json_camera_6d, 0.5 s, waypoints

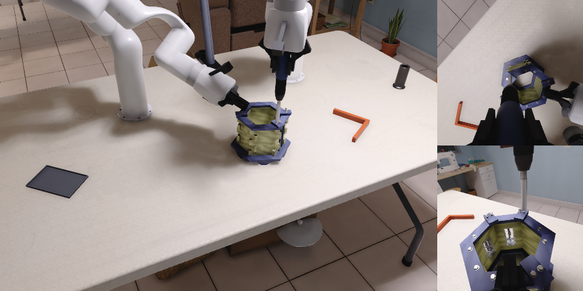R 67 -131 1234, 83 54 -11, -49 62 -61, 0. L 168 -214 1048, 0 78 62, -95 -20 25, 34. Camera 1572, 0 -79 -62
{"right": {"position": [0.067, -0.131, 1.234], "rotation": [0.260, -0.567, -0.781, -0.486, 0.622, -0.614], "gripper": 0.000}, "left": {"position": [0.168, -0.214, 1.048], "rotation": [-0.318, 0.589, -0.743, -0.948, -0.195, 0.251], "gripper": 0.034}}

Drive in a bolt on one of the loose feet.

{"right": {"position": [0.064, -0.126, 1.240], "rotation": [0.277, -0.553, -0.786, -0.489, 0.623, -0.610], "gripper": 0.000}, "left": {"position": [0.168, -0.214, 1.048], "rotation": [-0.318, 0.589, -0.743, -0.948, -0.196, 0.250], "gripper": 0.000}}
